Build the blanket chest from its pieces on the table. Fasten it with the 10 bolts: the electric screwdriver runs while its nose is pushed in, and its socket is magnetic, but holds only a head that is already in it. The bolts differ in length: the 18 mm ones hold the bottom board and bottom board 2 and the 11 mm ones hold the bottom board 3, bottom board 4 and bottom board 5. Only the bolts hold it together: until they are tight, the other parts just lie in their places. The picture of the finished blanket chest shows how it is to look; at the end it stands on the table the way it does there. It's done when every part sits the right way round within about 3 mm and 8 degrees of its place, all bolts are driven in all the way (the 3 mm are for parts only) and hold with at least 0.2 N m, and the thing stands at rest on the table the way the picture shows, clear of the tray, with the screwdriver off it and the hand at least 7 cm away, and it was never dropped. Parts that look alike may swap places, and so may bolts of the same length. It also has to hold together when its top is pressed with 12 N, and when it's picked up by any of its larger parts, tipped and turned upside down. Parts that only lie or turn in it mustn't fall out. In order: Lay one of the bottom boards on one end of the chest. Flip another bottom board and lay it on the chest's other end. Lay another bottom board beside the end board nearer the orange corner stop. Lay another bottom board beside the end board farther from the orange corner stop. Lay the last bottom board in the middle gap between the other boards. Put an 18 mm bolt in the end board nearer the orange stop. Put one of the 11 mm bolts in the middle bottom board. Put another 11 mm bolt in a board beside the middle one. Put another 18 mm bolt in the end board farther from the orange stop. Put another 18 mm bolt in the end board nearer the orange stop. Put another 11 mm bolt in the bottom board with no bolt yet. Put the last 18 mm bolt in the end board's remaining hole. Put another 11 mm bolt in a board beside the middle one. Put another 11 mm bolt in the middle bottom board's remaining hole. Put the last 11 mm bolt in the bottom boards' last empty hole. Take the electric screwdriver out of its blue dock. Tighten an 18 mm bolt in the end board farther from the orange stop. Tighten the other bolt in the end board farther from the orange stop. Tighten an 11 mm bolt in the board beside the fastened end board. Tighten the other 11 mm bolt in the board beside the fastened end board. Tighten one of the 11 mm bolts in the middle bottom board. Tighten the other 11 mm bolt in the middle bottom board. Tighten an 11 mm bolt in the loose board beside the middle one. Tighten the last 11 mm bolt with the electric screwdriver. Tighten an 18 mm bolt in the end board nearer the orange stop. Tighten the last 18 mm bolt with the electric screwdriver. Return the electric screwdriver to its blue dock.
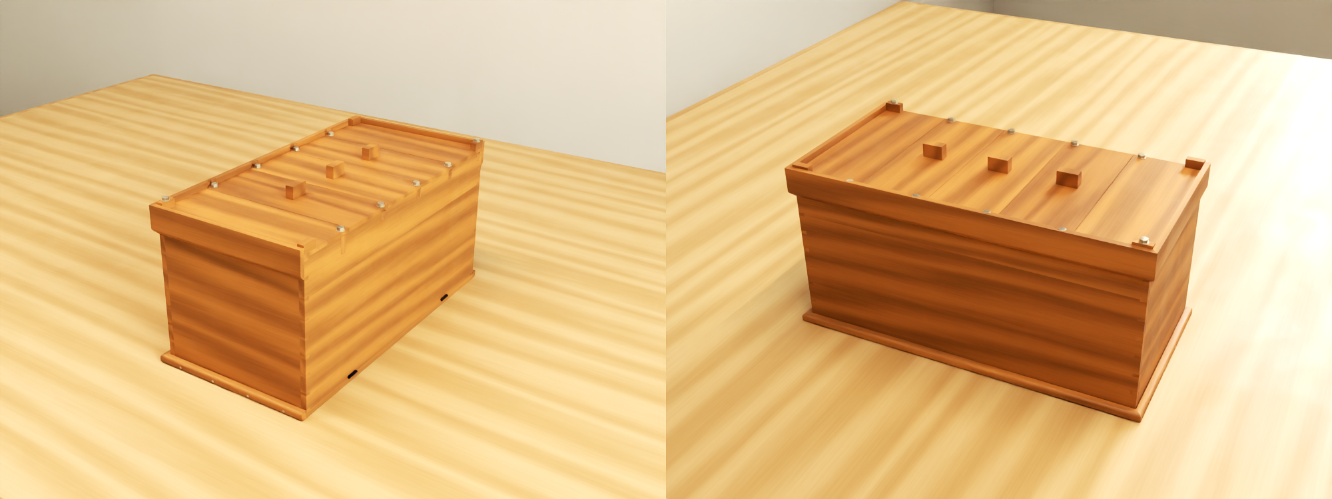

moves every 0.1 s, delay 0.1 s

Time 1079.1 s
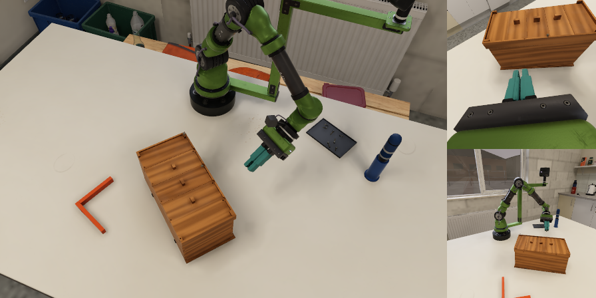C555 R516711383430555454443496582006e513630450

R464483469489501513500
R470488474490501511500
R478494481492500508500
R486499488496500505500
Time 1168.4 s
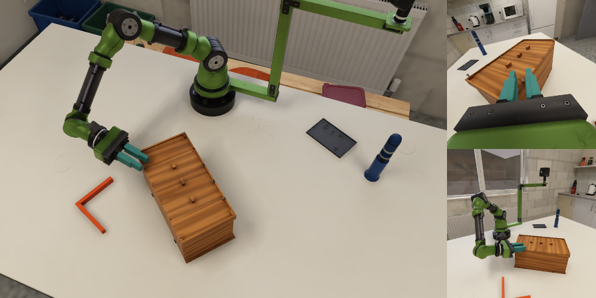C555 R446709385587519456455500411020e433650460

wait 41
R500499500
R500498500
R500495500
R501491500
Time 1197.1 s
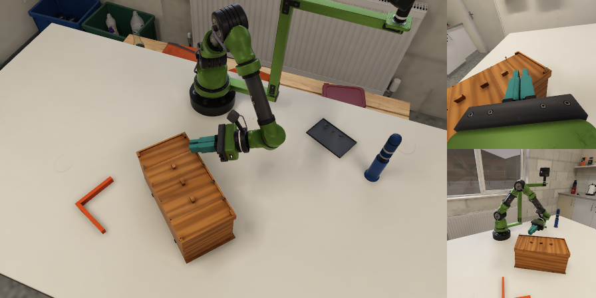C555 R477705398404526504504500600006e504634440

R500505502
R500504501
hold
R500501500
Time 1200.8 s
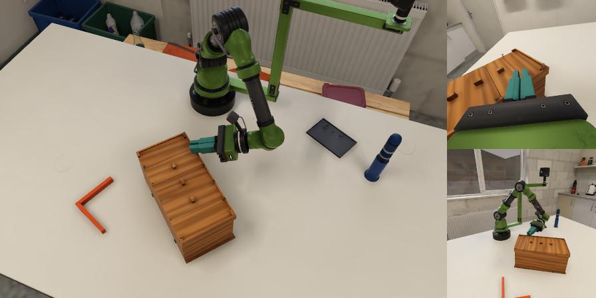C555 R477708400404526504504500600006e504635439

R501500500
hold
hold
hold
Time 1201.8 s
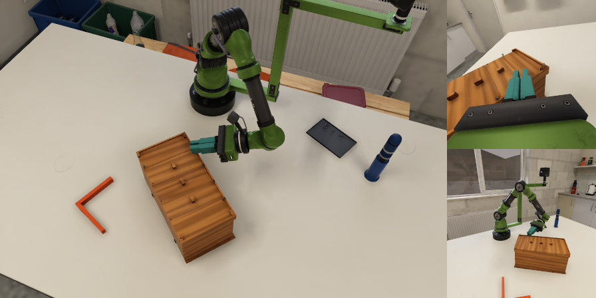C555 R478708399404526504504500600006e504635439

hold
hold
hold
hold
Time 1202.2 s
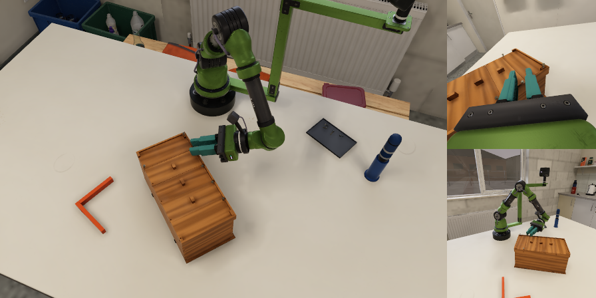C555 R478708399404526504504500600020e504635439

hold
hold
hold
hold
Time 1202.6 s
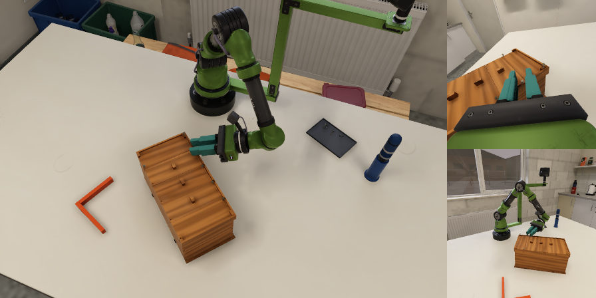C555 R478708400404526504504500600020e504635439

hold
hold
hold
hold
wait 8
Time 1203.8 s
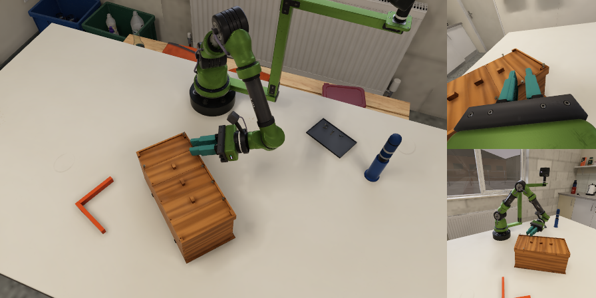C555 R478708399404526504504500600020e504635439

hold
hold
R500498500
R500496500
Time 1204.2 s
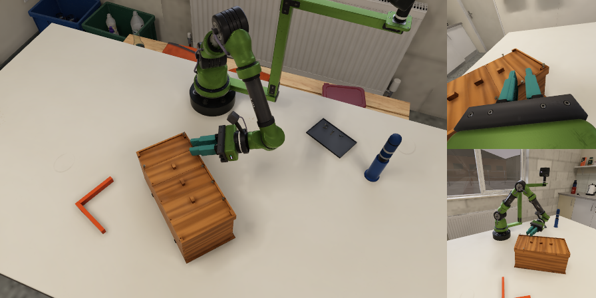C555 R478708399404526504504500600020e504635439

R502494500
R507494499499501499500
R515497497495502497500
R523502496490503495490
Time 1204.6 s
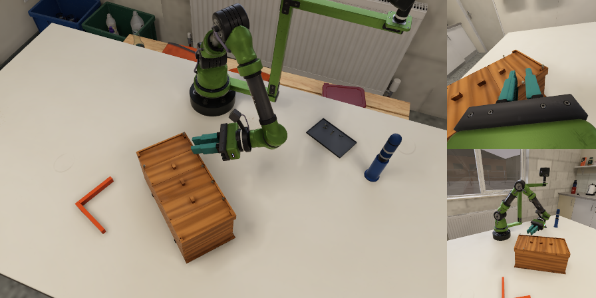C555 R480706399404527505506502600020e504634440

R532508495484505492500e503505494
R539513496479508489500
R543516498476510487500
R546517501474512486500
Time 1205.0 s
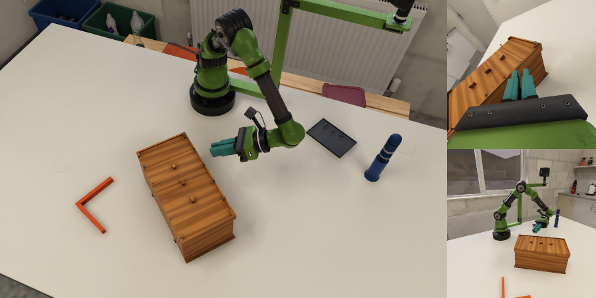C555 R495710398409542505517527595010e506636438

R546517504474514485500
R546517507475515484500
R547517510476517484500
R547516513477518484500e501504495
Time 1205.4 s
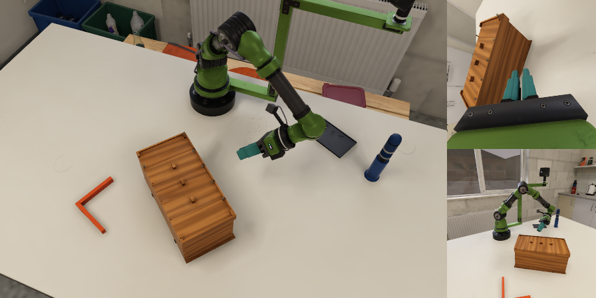C555 R515718400422563503545553572010e508638436

R547516515478519484500
R548516517480521484500
R548515519482522484500
R548514521483522484500
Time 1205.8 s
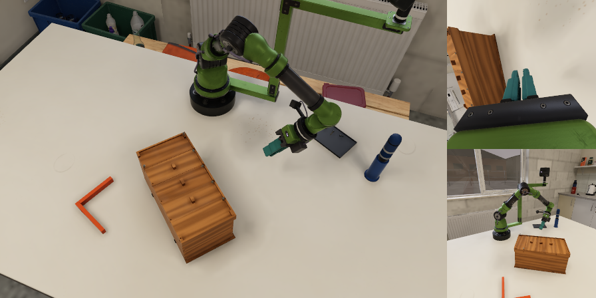C555 R537725407440580501575556536010e509639435

R548514523484523484500
R548514525485524484500e507505498
R547513526487524484500
R547512526489524484500
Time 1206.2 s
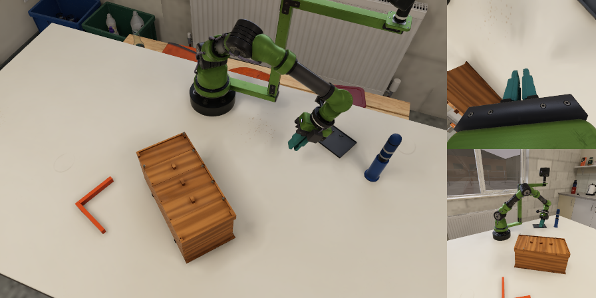C555 R558731418461592498592539494010e513641434

R546512527491524484500
R545512528492523485500
R544512528494522485500
R542512527495521486500e516508502
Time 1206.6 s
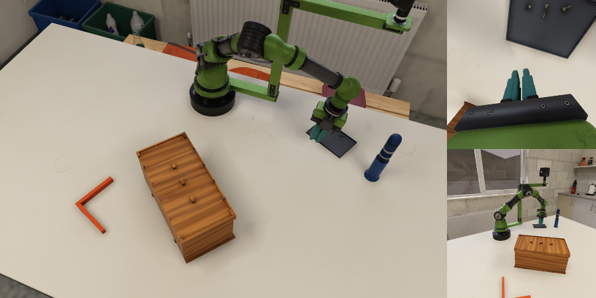C555 R578736430482598496589515458010e519643435

R535513524497517489500
R526513519498511492500
R517511512499506496500
R509508507499503498500
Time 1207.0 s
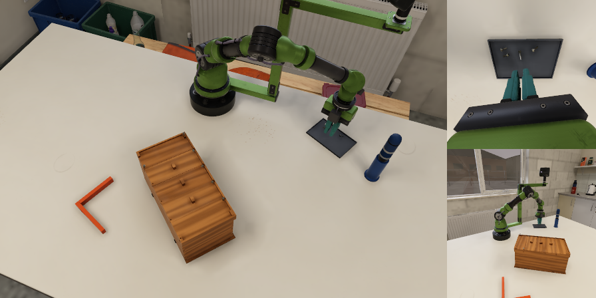C555 R592741440495600495579501439010e526646436

R503504503
R501501501
hold
hold
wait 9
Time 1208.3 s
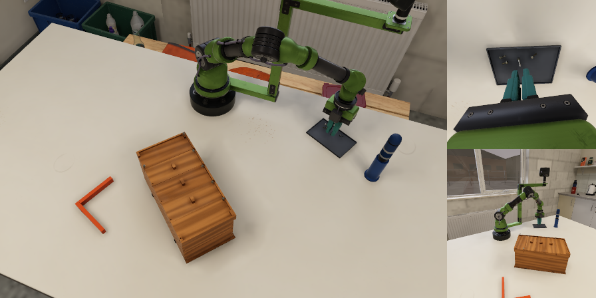C555 R594743441496600494578499437010e528647437

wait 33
R501501502
R503502504
R506505508
R508507511e509509498
R508508511
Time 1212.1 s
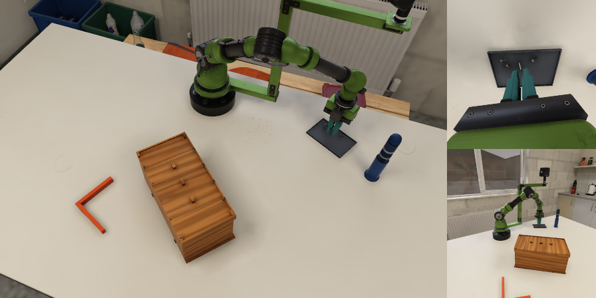C555 R595744443496600494578500437010e530648438

R506509508e507511496
R504509505
R502508502e502510494
R501505500
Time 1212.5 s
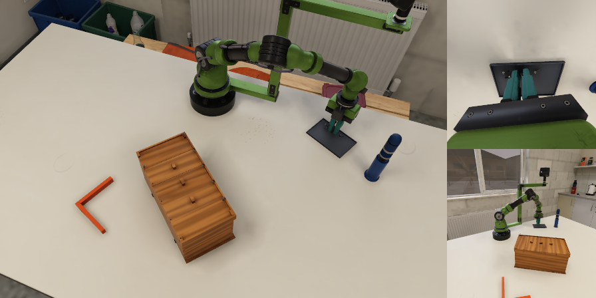C555 R598747447496600494578500437010e533653436

R500503500e499507494
R500502500
hold
R500501500500500500490
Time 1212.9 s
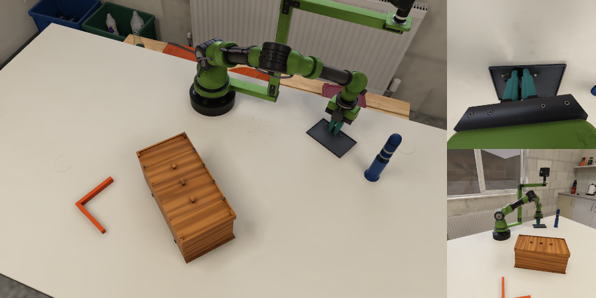C555 R598749447496600494578499437010e533656434

hold
hold
hold
hold
hold
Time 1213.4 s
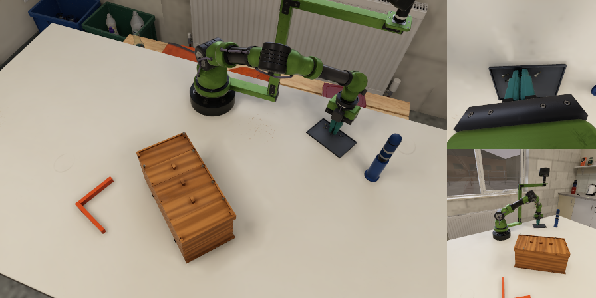C555 R598749447496600494578500437006e533656434

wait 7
R500500499
R499498499
R498496499
R496495498
R494497496
R494501496
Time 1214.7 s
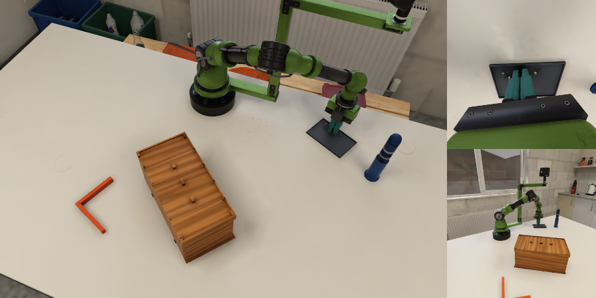C555 R597748446496600494578499437006e532654434

R497504497
R499504499
R500503500500500500515
R500502500500500500504
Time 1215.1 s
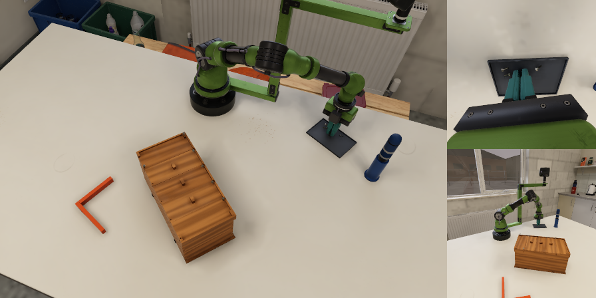C555 R595749445496600494578499437006e531654433

hold
R500500500
hold
hold
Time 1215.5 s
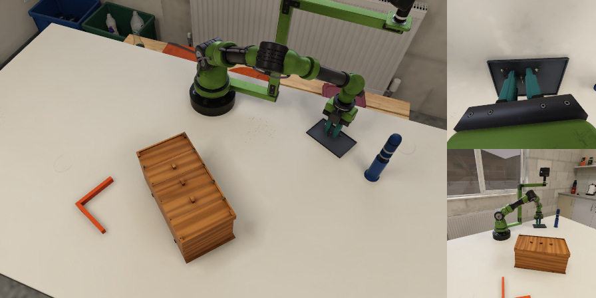C555 R595749445496600494578500437016e531655433

hold
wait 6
R500499500
R500497500
R499494499
